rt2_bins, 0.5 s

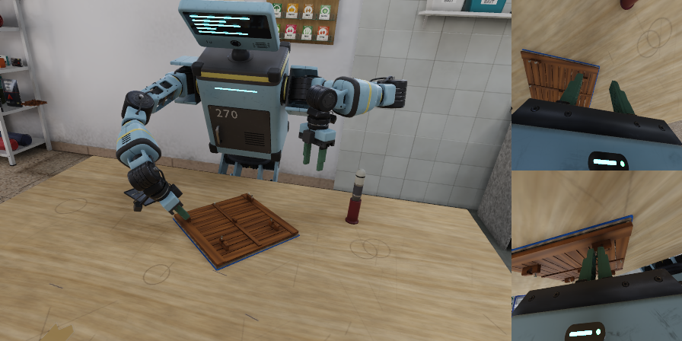R 527 -55 50, -44 37 -82, -67 -74 3, 6. L 401 339 244, 1 0 -100, 65 76 0, 50. Base. Camera 1386 384 646, -89 -21 -41, -25 97 4

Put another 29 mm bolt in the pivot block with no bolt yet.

0 128 128 125 128 128 128 255 128 128 128 128 128 128 139 128 128 128
